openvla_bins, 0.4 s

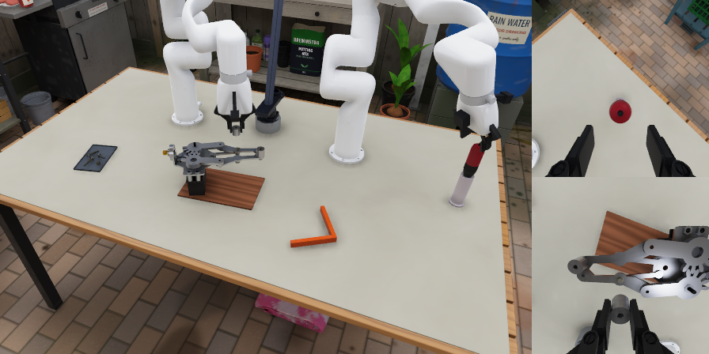R -92 -163 1248, 0 77 64, -100 4 -6, 24. L 574 -109 1119, 34 62 70, 39 58 -71, 65. Camera 881, 0 -77 -64

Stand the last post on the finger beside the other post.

175 147 134 127 128 129 1 128 128 128 128 128 128 186
